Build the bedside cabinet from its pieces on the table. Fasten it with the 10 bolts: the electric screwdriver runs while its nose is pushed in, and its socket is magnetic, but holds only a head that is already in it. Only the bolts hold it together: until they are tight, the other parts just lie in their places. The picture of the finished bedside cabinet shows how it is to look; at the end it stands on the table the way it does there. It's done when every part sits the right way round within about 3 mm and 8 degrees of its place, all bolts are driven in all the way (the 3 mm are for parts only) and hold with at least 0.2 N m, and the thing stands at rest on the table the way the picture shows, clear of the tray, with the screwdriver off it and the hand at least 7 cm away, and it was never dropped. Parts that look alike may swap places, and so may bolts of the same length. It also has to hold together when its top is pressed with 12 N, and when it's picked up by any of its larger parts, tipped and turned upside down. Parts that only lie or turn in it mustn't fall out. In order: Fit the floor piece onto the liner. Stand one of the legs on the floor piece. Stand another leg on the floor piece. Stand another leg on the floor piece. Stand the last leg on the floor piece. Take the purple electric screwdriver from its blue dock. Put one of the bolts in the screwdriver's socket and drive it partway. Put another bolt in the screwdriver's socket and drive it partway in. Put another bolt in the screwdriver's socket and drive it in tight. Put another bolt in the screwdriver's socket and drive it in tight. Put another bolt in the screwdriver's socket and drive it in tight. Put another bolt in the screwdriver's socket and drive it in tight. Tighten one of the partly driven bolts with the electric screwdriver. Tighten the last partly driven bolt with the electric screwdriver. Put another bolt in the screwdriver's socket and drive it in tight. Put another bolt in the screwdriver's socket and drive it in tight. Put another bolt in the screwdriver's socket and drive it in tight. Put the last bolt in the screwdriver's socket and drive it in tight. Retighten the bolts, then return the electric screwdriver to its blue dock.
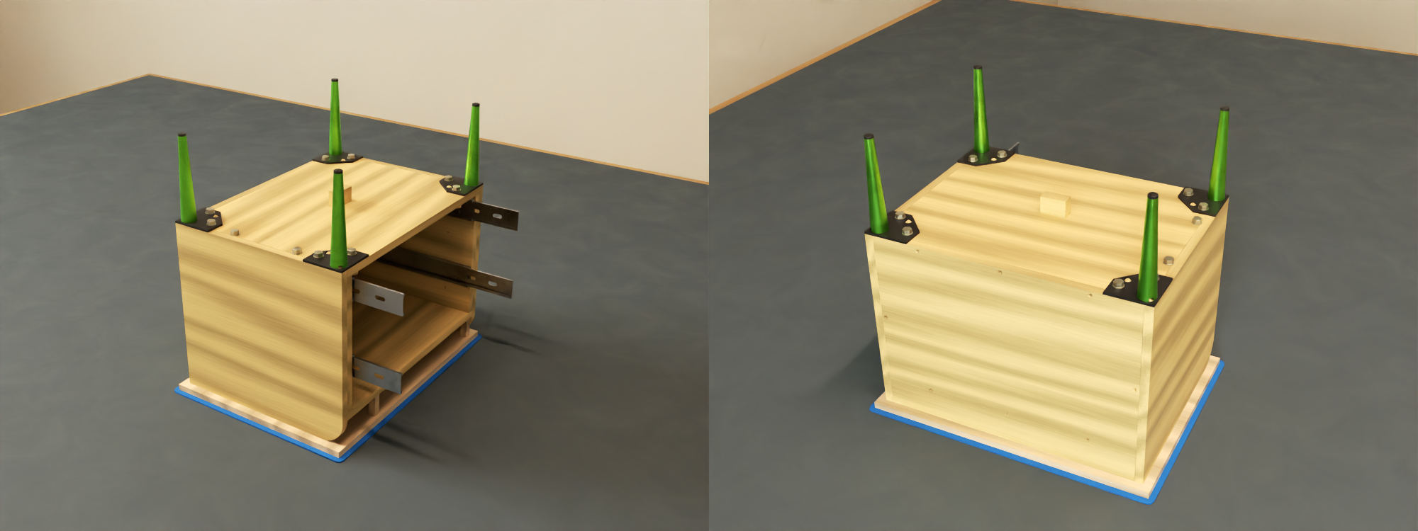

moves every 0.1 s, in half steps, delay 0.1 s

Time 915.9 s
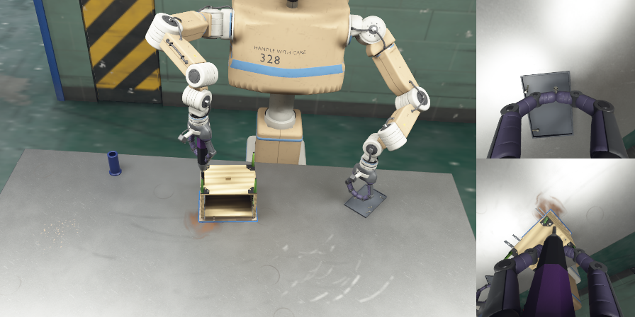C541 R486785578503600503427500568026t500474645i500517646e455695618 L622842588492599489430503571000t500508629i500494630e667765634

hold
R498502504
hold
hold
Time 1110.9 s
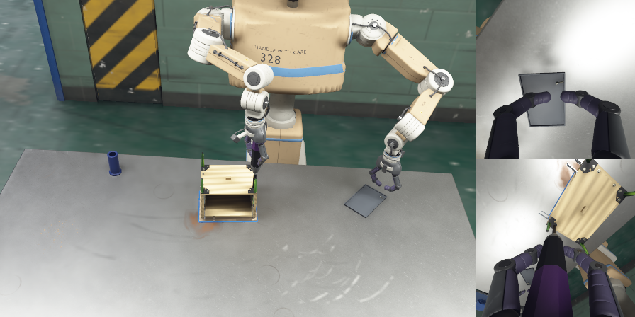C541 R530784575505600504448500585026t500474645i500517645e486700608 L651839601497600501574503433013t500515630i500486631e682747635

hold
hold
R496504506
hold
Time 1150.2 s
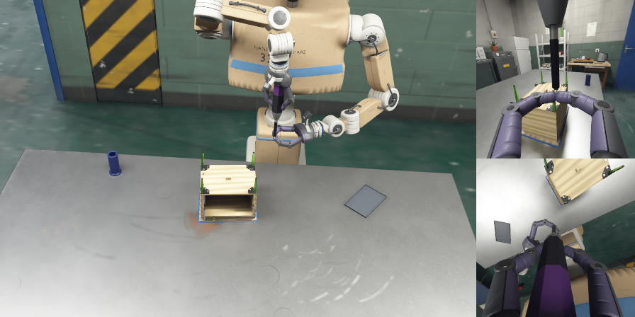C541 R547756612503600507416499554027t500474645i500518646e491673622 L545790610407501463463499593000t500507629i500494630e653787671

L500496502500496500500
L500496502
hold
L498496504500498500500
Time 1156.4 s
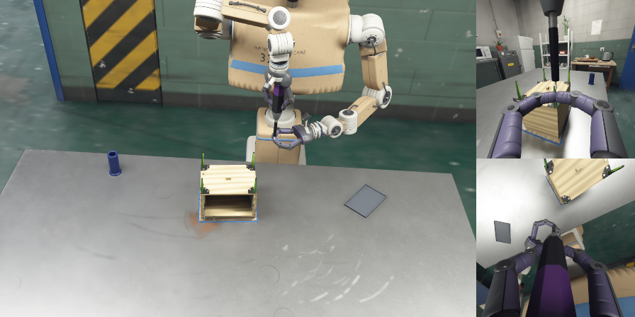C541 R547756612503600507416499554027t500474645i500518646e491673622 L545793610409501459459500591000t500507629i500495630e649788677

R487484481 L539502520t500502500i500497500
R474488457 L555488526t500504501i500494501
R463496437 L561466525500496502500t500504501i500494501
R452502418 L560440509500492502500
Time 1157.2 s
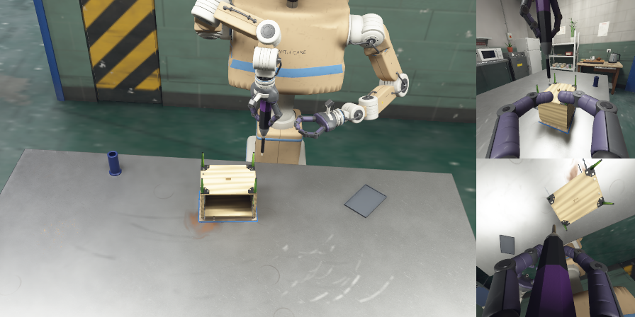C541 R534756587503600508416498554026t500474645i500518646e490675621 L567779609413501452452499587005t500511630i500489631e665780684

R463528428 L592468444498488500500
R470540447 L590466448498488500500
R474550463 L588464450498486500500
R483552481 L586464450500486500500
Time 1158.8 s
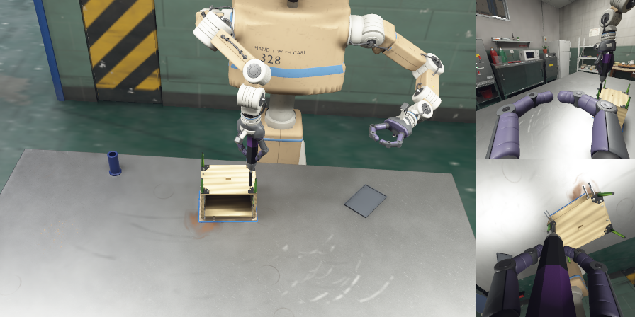C541 R525777571504600507416500554026t500474645i500518646e492690612 L623760574428501430430499572005t500511630i500489631e689757677

hold
R498496502
hold
hold
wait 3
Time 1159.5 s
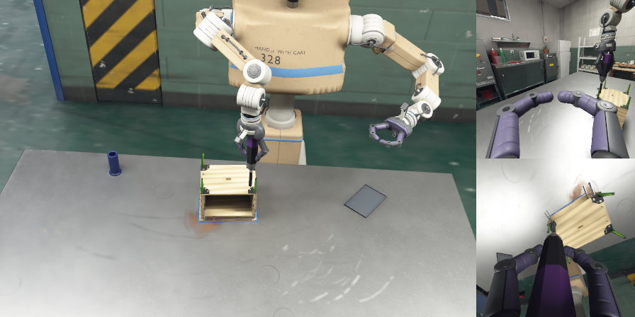C541 R525777571504600507416499554026t500474645i500518646e492690612 L623760574428501430430499572005t500511630i500489631e689757677

hold
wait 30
R496498504
R496504506
R496508506
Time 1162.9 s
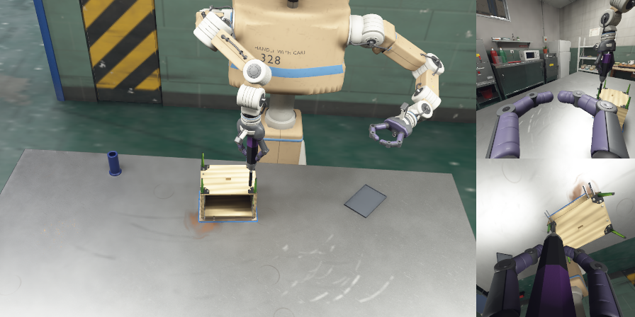C541 R525777571504600507416500554026t500474645i500518646e492690612 L623760574428501430430499572005t500511630i500489631e689757677

R496508504
R496506504
R498504504
R498502504
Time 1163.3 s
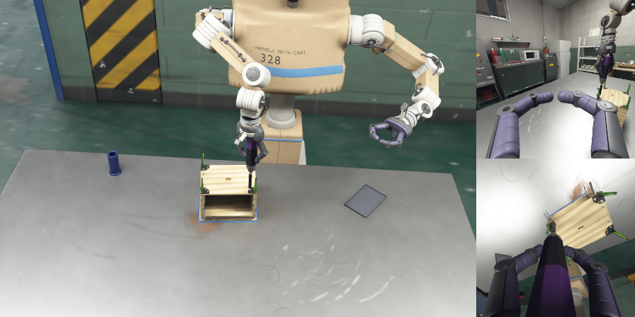C541 R525779571504600507416499554026t500474645i500518646e491691612 L623760574428501430430499572005t500511630i500489631e689757677

R498500504
hold
hold
hold
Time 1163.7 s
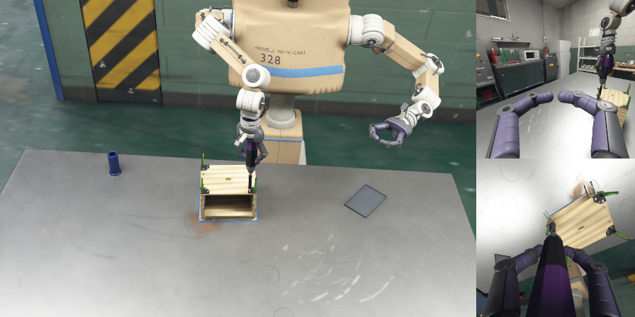C541 R525780571504600507416499554026t500474645i500518646e491692611 L623760574428501430430499572005t500511630i500489631e689757677

R498498504
hold
R496496506
R496494504
R496496502
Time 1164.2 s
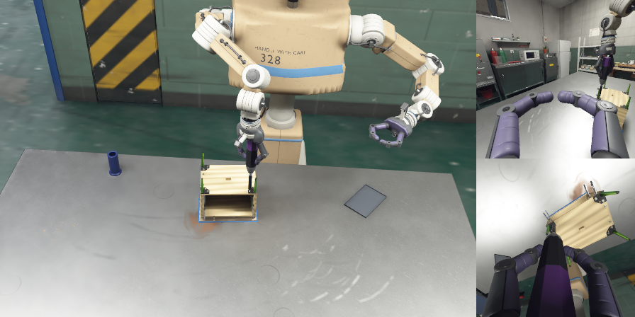C541 R525781572504600507416499554026t500474645i500518646e491692611 L623760574428501430430499572005t500511630i500489631e689757677

R496498502
R496496502
R498496502
R500498502
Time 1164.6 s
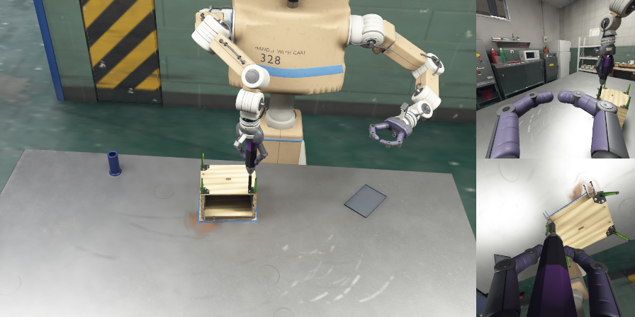C541 R525781571504600507416500554026t500474645i500518646e491692611 L623760574428501430430499572005t500511630i500489631e689757677

R500498502
R500494502
R500494504
R498496506
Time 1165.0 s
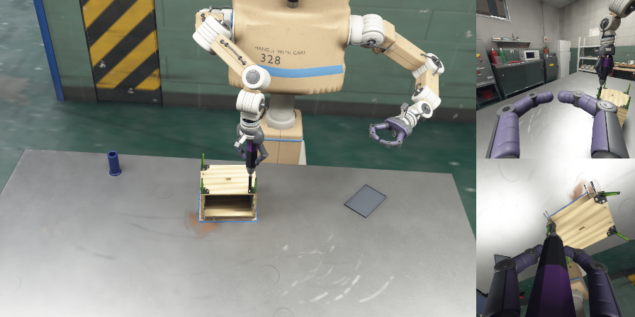C541 R525781571504600507416499554026t500474645i500518646e492692611 L623760574428501430430499572005t500511630i500489631e689757677

hold
R496496506
hold
R496498504
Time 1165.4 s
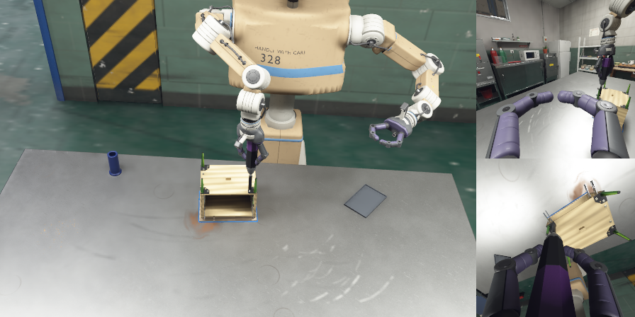C541 R525781572504600507416499554026t500474645i500518646e491692611 L623760574428501430430499572005t500511630i500489631e689757677

hold
R496496502
hold
R498496502
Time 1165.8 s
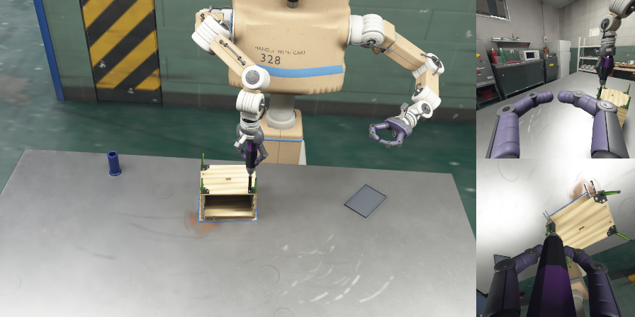C541 R525782572504600507416500554026t500474645i500518646e491692611 L623760574428501430430499572005t500511630i500489631e689757677

R498498502
hold
hold
hold
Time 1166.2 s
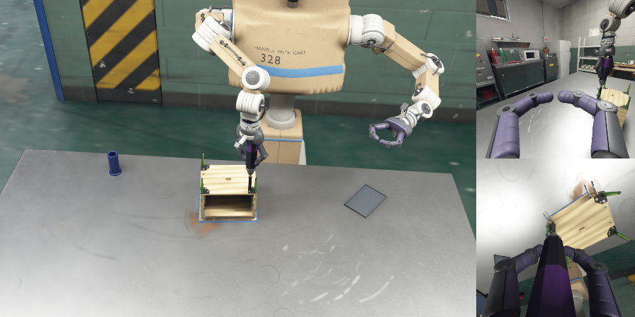C541 R525782571504600507416500554026t500474645i500518646e491693611 L623760574428501430430499572005t500511630i500489631e689757677

hold
R498494504
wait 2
R496496504
R496500504
R498504504
R498506504i500461476
R498508504
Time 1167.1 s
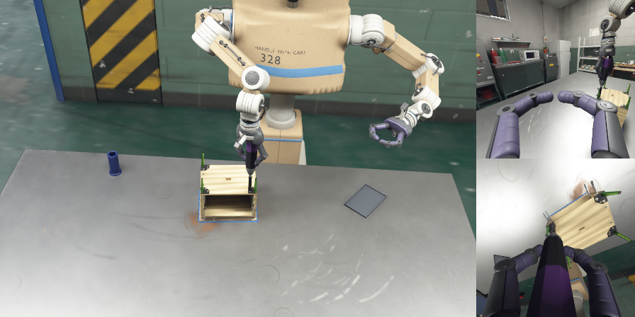C541 R525782571504600506416500554026t500474645i500517646e491693611 L623760574428501430430499572005t500511630i500489631e689757677

Ri500462477
hold
hold
hold
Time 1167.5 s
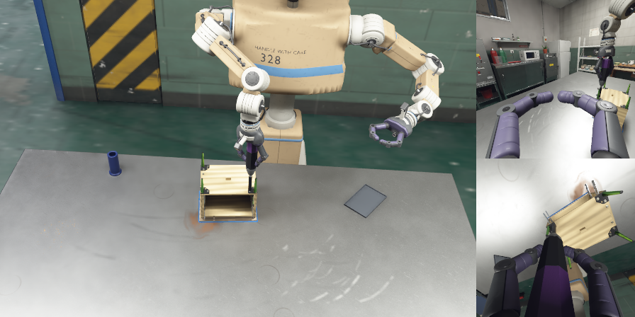C541 R525783571504600506416500554026t500474645i500517645e491693611 L623760574428501430430499572005t500511630i500489631e689757677

R496504504
hold
R496506504
hold
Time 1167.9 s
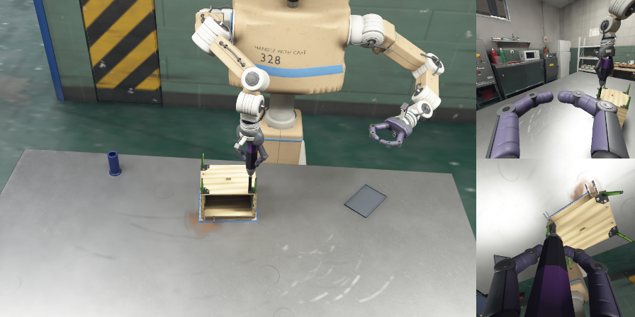C541 R525783571504600506416500554026t500474645i500517645e491693611 L623760574428501430430499572005t500511630i500489631e689757677

hold
Ri500463478
hold
hold
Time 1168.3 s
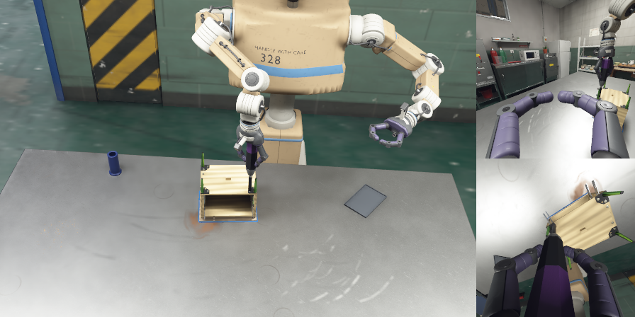C541 R525783571504600506416500554026t500474645i500517645e491693611 L623760574428501430430499572005t500511630i500489631e689757677

R496506504i500462478
hold
hold
hold
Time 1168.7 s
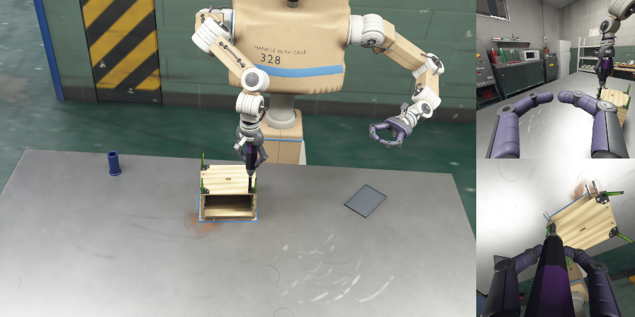C541 R525784571504600506416500554026t500474645i500517645e491694611 L623760574428501430430499572005t500511630i500489631e689757677

hold
hold
R498506506
hold
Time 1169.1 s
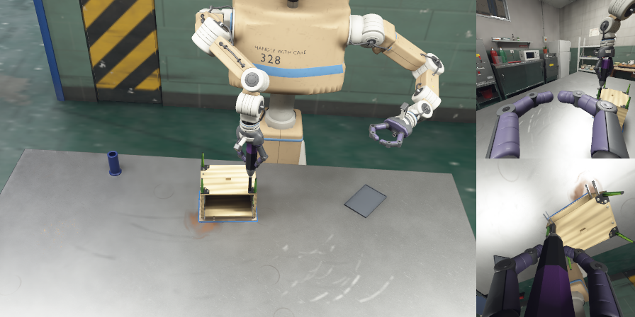C541 R525784571504600506416500554026t500474645i500517645e491694611 L623760574428501430430499572005t500511630i500489631e689757677

Ri500463478
R496504504
hold
R496506504
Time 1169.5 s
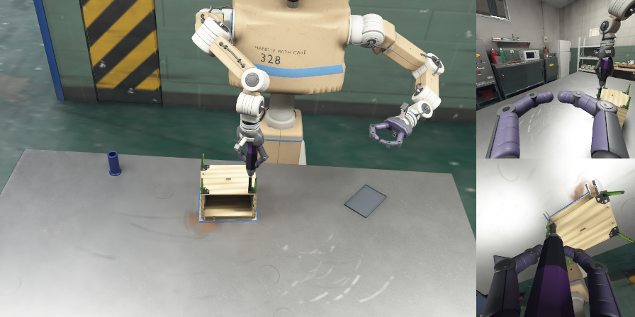C541 R525784571504600506416500554026t500474645i500517645e491694610 L623760574428501430430499572005t500511630i500489631e689757677

hold
hold
hold
hold
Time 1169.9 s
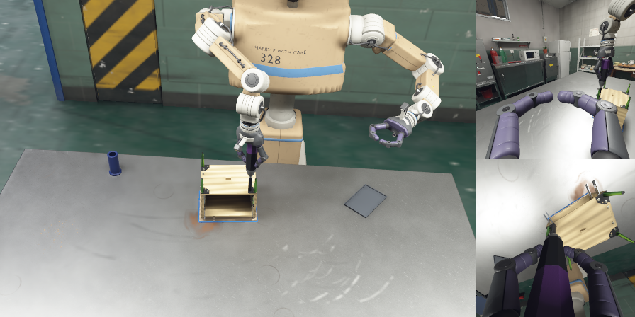C541 R525784571504600506416500554026t500474645i500517645e491694610 L623760574428501430430499572005t500511630i500489631e689757677

hold
hold
R496506506
hold
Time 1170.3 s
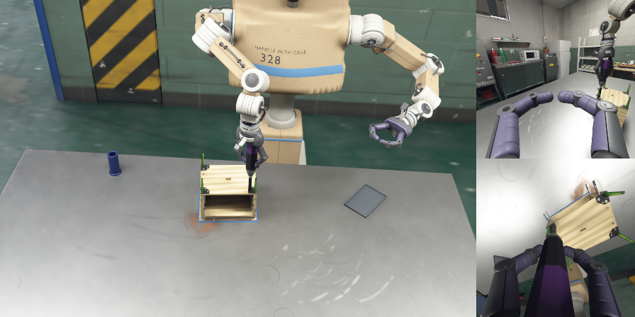C541 R525784571504600506416500554026t500474645i500517645e491694610 L623760574428501430430499572005t500511630i500489631e689757677

hold
hold
hold
hold
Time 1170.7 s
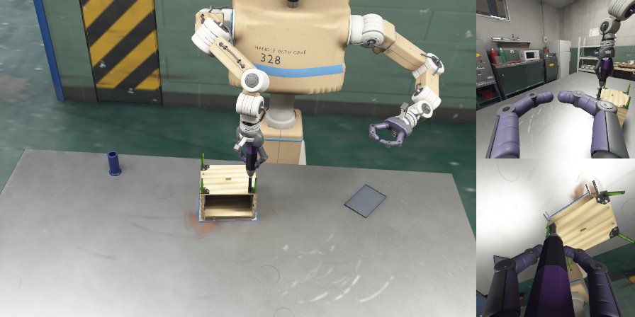C541 R525784571504600506416500554026t500474645i500517645e491694610 L623760574428501430430499572005t500511630i500489631e689757677

hold
hold
hold
R496506504
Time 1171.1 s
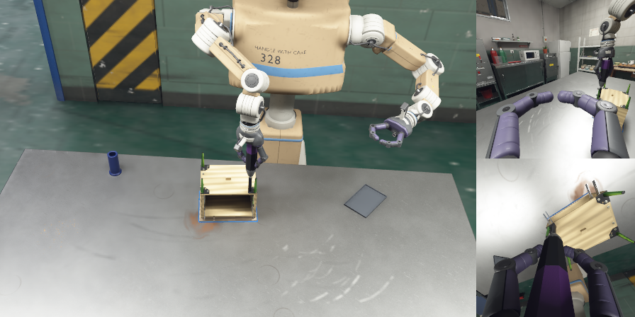C541 R525784571504600506416500554026t500474645i500517645e491694610 L623760574428501430430499572005t500511630i500489631e689757677

hold
hold
hold
hold
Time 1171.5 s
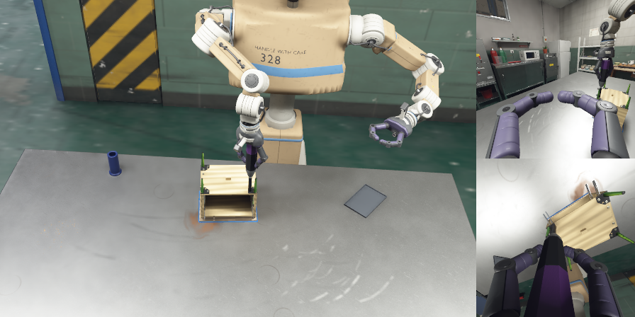C541 R525784571504600506416500554026t500474645i500517645e491694610 L623760574428501430430499572005t500511630i500489631e689757677

hold
hold
R498506506
hold
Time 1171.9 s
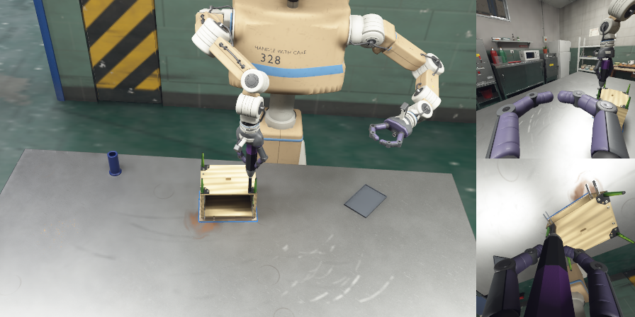C541 R525784571504600506416500554026t500474645i500517645e491694610 L623760574428501430430499572005t500511630i500489631e689757677

hold
hold
hold
hold
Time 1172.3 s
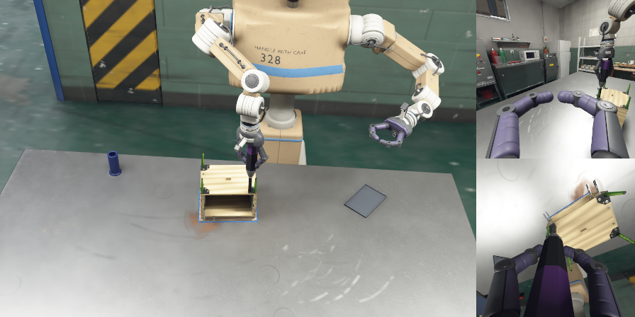C541 R525785571504600506416500554026t500474645i500517645e491694610 L623760574428501430430499572005t500511630i500489631e689757677

hold
hold
hold
hold
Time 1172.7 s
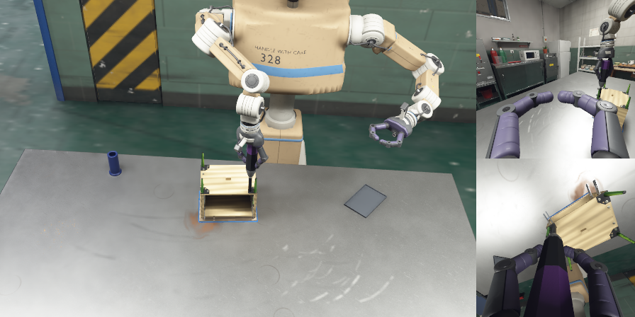C541 R525785571504600506416500554026t500474645i500517645e491694610 L623760574428501430430499572005t500511630i500489631e689757677

hold
hold
hold
hold
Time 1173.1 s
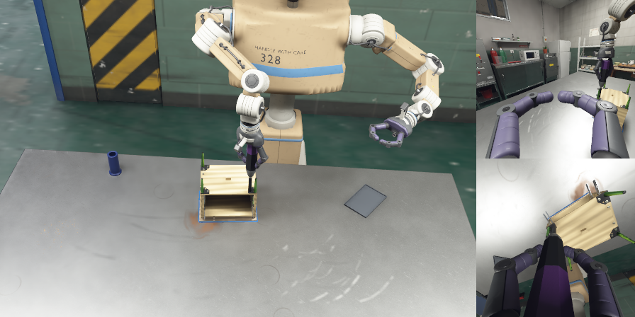C541 R525785571504600506416500554026t500474645i500517645e491694610 L623760574428501430430499572005t500511630i500489631e689757677

hold
hold
R496502506i500463479
R494496506
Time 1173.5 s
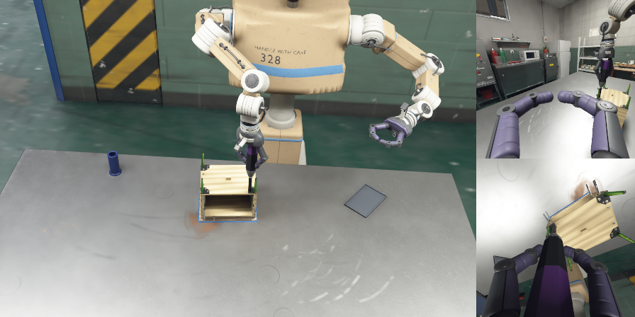C541 R525785571504600506416500554026t500474645i500517645e491694610 L623760574428501430430499572005t500511630i500489631e689757677

R494488506
R496480504
R498470504i500462478
R498454504i500462477
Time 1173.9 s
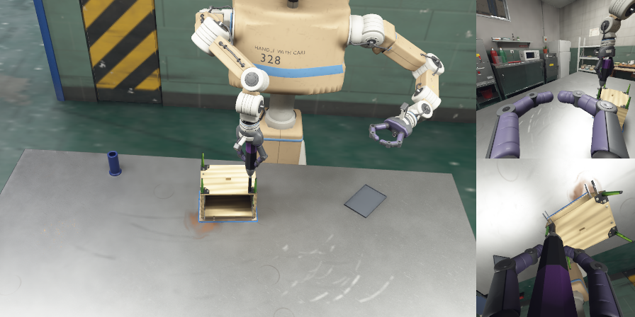C541 R525783572504600507416500554027t500474645i500518646e491693611 L623760574428501430430499572005t500511630i500489631e689757677

R498446506
R496450504 L498496504
R498460502
R498476502
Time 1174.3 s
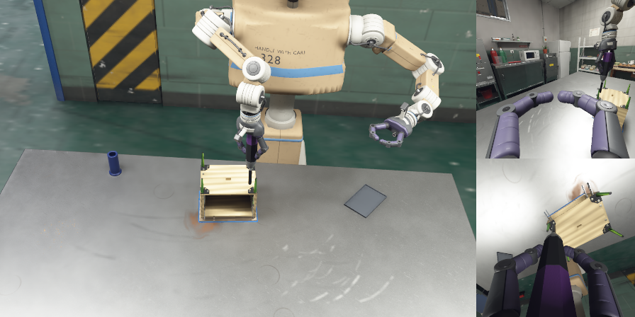C541 R525774572504600506416500554027t500474645i500518646e491688613 L623760574428501430430499572005t500511630i500489631e689757677

hold
hold
hold
hold
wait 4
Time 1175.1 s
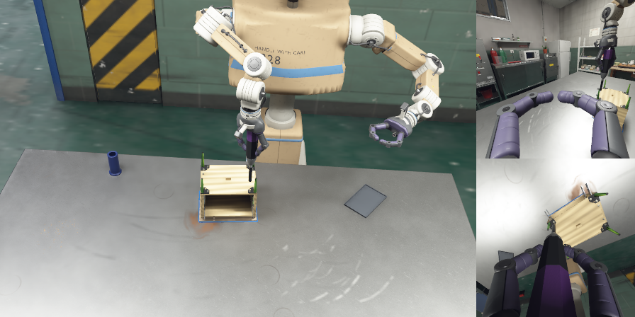C541 R525772571504600507416500554027t500474645i500518646e492687614 L623760574428501430430499572005t500511630i500489631e689757677

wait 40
R498496504
R504500510500510500500
R513506517502522500500
R517508521502528500500
R515508521502526500500
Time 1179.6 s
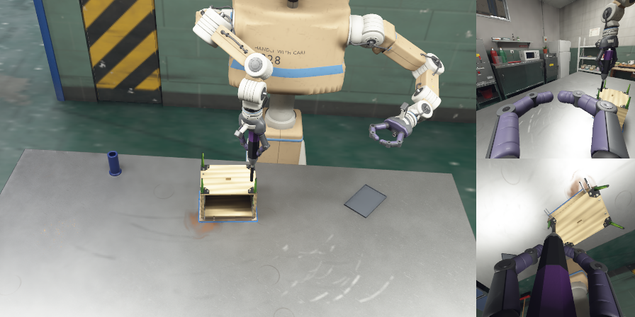C541 R527773573504600507422499562027t500474645i500518646e492687613 L623760574428501430430499572005t500511630i500489631e689757677

R507504516500516500500
hold
hold
hold
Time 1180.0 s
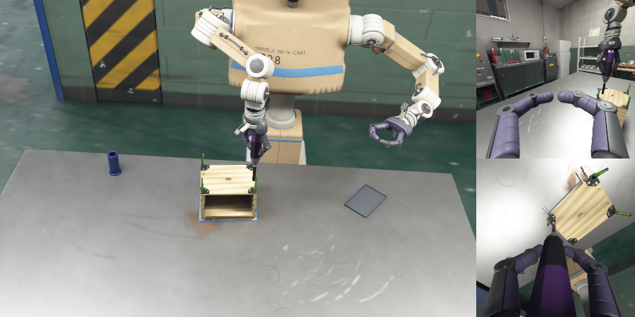C541 R529774575505600507428499569027t500474645i500518646e490689612 L623760574428501430430499572005t500511630i500489631e689757677

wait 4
R498494502500502500500
hold
R498496504
hold
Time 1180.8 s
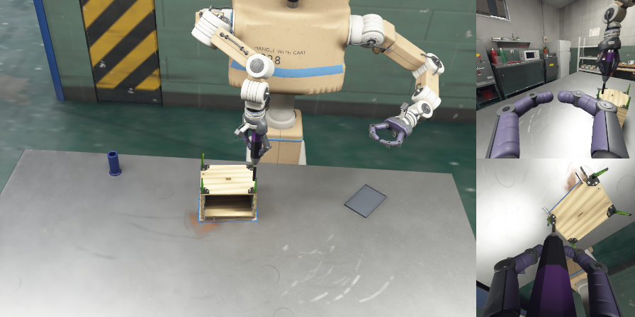C541 R529774575505600507429498570027t500474645i500518646e491689612 L623760574428501430430499572005t500511630i500489631e689757677

hold
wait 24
R498500502
R500514502
R500528504
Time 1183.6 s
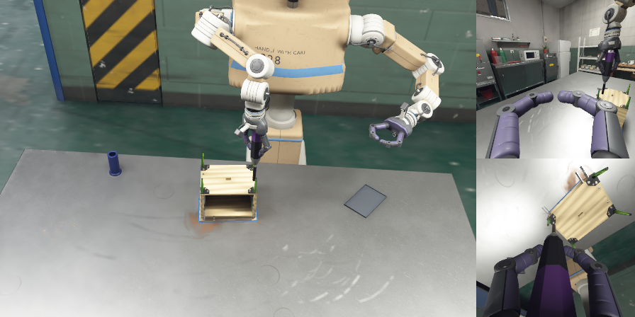C541 R529775575505600507429498570027t500474645i500518646e490689612 L623760574428501430430499572005t500511630i500489631e689757677

R500524504
R498510504
hold
hold
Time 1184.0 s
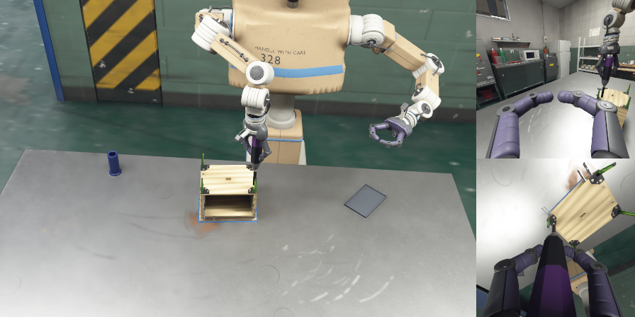C541 R529780575504600507429498570027t500474645i500518646e491692611 L623760574428501430430499572005t500511630i500489631e689757677

hold
hold
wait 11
R498504504
R498512506
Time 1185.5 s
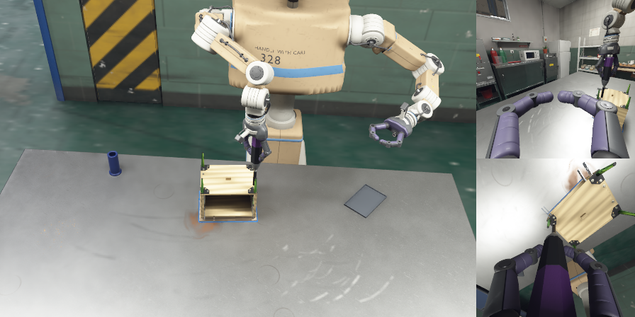C541 R529780575505600507429498570027t500474645i500518646e490692611 L623760574428501430430499572005t500511630i500489631e689757677

R498512504
R498506502
R498504502
R498504504
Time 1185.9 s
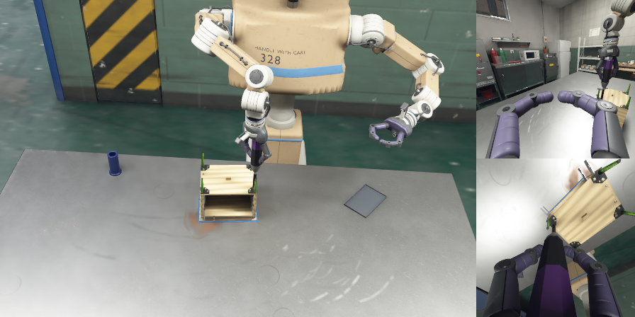C541 R530783575505600507429498570027t500474645i500518646e490694610 L623760574428501430430499572005t500511630i500489631e689757677

R498504504
R496506502
R496508502
R496508504
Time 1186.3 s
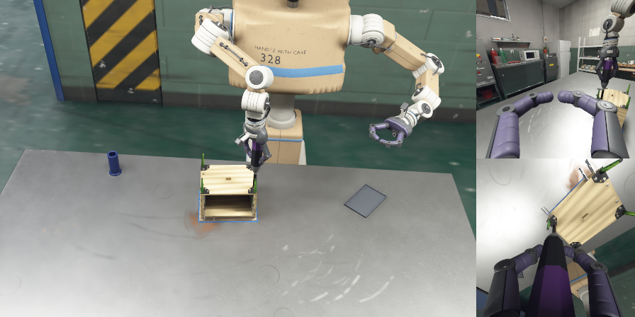C541 R530784575505600507429499570026t500474645i500517646e490694610 L623760574428501430430499572005t500511630i500489631e689757677

hold
hold
R496498504i500463478
R494492502
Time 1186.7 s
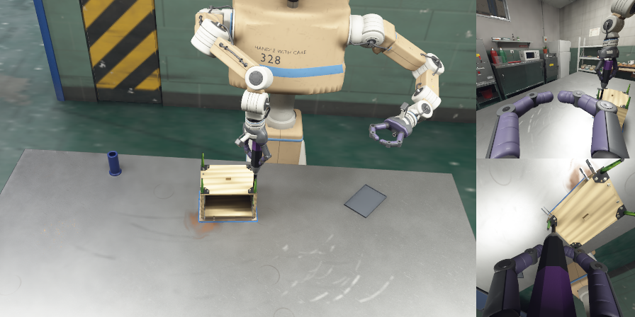C541 R530784575505600507428499570026t500474645i500517645e490695610 L623760574428501430430499572005t500511630i500489631e689757677

R496486502
R496482504
R498482504i500462477
R498482504
